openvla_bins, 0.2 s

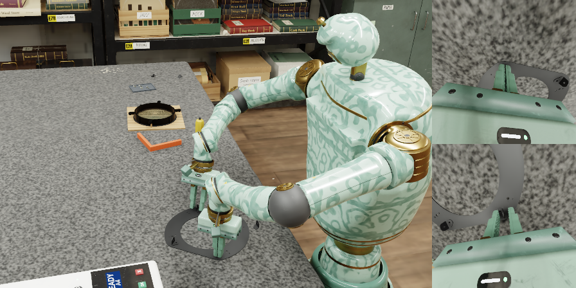R -59 194 1659, -13 96 25, -93 -20 31, 20. L 7 301 1467, -3 88 48, -93 -20 30, 1. Base. Camera 975, 4 -88 -47

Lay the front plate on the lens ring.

128 128 128 128 128 128 0 128 128 128 128 128 128 0 128 128 128
